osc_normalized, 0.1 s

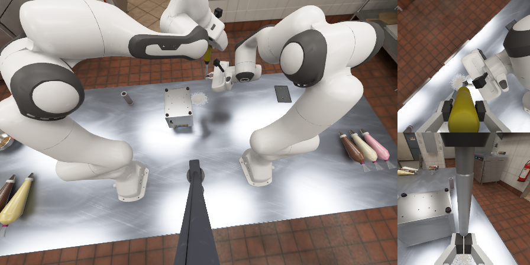R 525 -129 217, 24 93 -27, 97 -25 0, 2. L 529 -121 423, 32 -32 -89, -71 -71 -1, 32. Camera -102 -6 889, 39 -4 -92, -11 -99 0

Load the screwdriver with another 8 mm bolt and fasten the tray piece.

[0.003, 0.000, -0.005, 0.000, 0.000, 0.000, 1.00, 0.000, 0.000, 0.000, 0.000, 0.000, 0.000, 1.00]
